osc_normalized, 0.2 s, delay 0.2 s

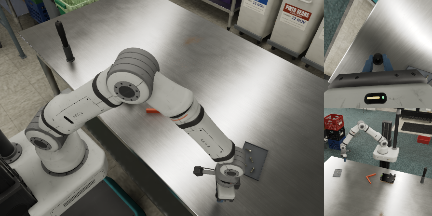R 351 -474 53, 0 0 -100, 75 66 0, 27. Base. Camera -43 -594 923, 47 46 -75, 70 -72 -1

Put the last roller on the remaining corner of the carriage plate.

[0.037, 0.283, 0.016, 0.000, 0.000, 0.000, 1.00, 0.000, 0.000, 0.000]
